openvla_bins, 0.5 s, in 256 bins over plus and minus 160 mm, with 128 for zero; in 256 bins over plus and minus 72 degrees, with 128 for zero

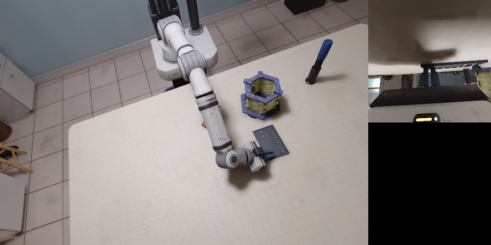R 359 132 935, 89 -2 46, -29 -79 54, 6. Base. Camera 937, -17 -50 -85

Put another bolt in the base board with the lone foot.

128 100 115 126 118 134 1 128 128 128
